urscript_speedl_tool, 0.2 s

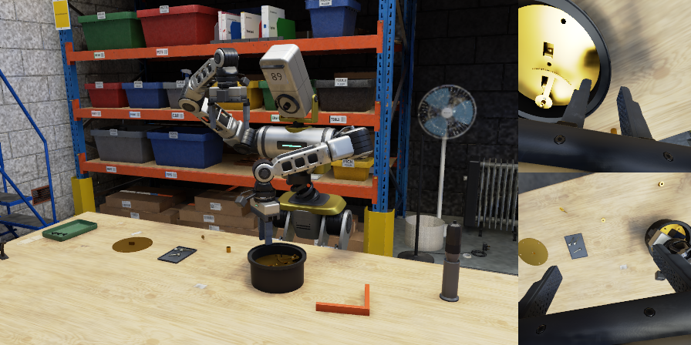R -99 174 1423, 1 100 1, 90 0 -43, 110. L 6 497 1261, 0 100 0, -40 0 92, 32. Base. Camera 602, -1 23 97, 100 3 0

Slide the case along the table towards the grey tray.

speedl(in_tool([0.000, 0.000, 0.000, 0.00, 0.00, 0.00]), a=5) # right
rq_move(0) # right
speedl(in_tool([-0.001, -0.002, 0.011, 0.00, 0.00, 0.00]), a=5) # left
rq_move(180) # left
set_base([0.000, 0.000, 0.00])
